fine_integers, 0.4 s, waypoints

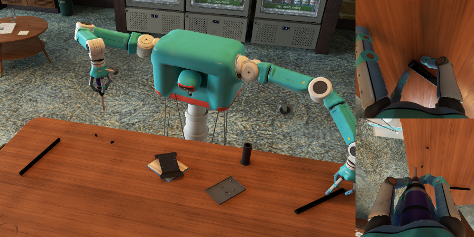R 359 -347 264, -1 0 -100, 78 -62 -1, 27, tips 0 -18 123, 20 0 122, 0 23 122, -20 0 122. L 257 784 15, 7 -6 -100, 59 81 0, 36, tips 0 25 123, 96 0 109, 0 -24 123, -97 0 108. Base. Camera 1542 614 1156, -73 -35 -58, -43 90 1
35856,-34659,26394,-28246,-13586,70,2730,0,-1812,12273,2037,0,12214,0,2259,12236,-2019,0,12214,25691,78421,1451,9523,29008,-497,3562,0,2453,12309,9571,0,10898,0,-2450,12300,-9661,0,10817,0,0,0

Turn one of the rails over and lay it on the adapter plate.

35868,-34647,26496,-28249,-13587,67,1234,-100,888,10562,-1764,200,9216,-200,-1944,8735,1982,200,8712,25736,78425,5959,9547,29091,-546,3549,0,2467,12303,9593,0,10876,0,-2462,12295,-9643,0,10876,-20,1,-1
